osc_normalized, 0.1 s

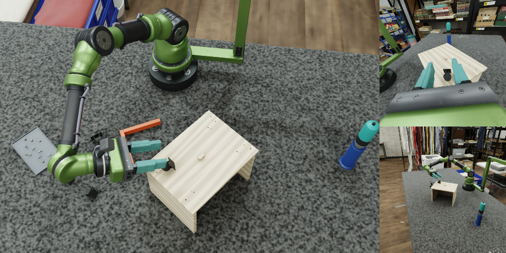R 446 43 235, -39 89 -25, 91 42 7, 44. Camera 894 192 1108, -52 -8 -85, -13 99 -1

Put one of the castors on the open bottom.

[0.008, -0.001, -0.030, 0.014, 0.041, -0.021, 0.06]
